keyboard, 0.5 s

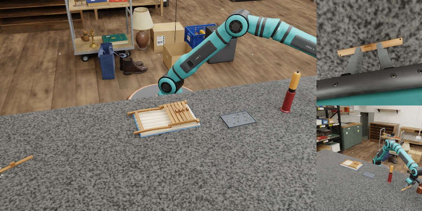R 835 822 1188, -25 97 7, 28 1 96, 32. Base. Camera 855, 0 58 81, 100 0 0

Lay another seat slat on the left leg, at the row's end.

> a1 f9 s1
